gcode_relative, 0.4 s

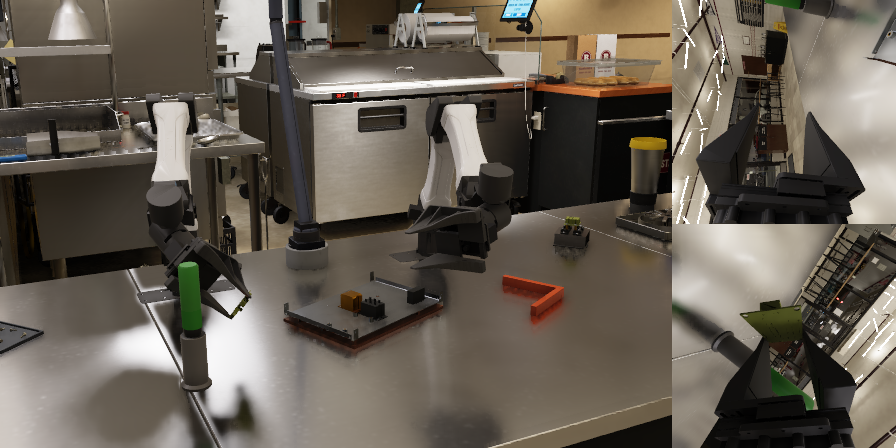R 431 -292 862, 86 28 -42, 12 69 71, 44. L 500 3 936, 38 -91 -14, 2 16 -99, 61. Camera 1538 -589 1307, -89 38 -26, 40 92 -2

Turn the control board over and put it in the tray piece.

T1 G91 G1 X20.8 Y73.7 Z37.0 A17.5 B-2.9 C7.5 S33.7
T2 G91 G1 X-48.2 Y-49.9 Z9.2 A-8.5 B1.5 C-12.4 S59.0
